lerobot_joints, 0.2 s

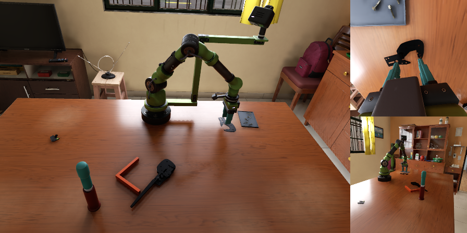R joints -46 33 39 110 -42 56 -8, 86 388 55, 0 -1 -100, 100 6 0, 50. Camera 1037 26 797, -79 7 -61, 4 100 5
{"j1.pos": -45.8, "j2.pos": 32.8, "j3.pos": 39.5, "j4.pos": 109.7, "j5.pos": -42.4, "j6.pos": 55.5, "j7.pos": -7.8, "grip.pos": 54}

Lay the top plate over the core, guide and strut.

{"j1.pos": -49.1, "j2.pos": 34.9, "j3.pos": 39.7, "j4.pos": 106.3, "j5.pos": -44.1, "j6.pos": 57.8, "j7.pos": -9.4, "grip.pos": 54}
